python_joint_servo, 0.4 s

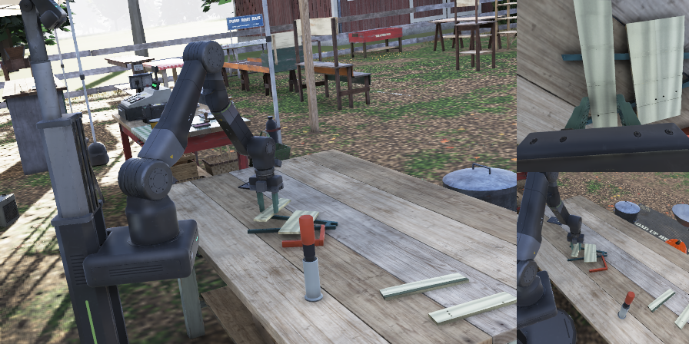R joints -51 52 95 0 33 -11, 399 318 65, -1 0 -100, 88 -48 -1, 44. Torso joints 491. Base. Camera 437 -1585 740, -3 96 -27, 99 0 -11
arm.servo_j([-0.891, 0.899, 1.665, 0.008, 0.581, -0.193])
arm.gripper.move(0.044)
torso.move(0.491)
base.move(0.000, 0.000, 0.000)

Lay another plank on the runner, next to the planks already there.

arm.servo_j([-0.802, 0.938, 1.679, -0.006, 0.525, -0.403])
arm.gripper.move(0.042)
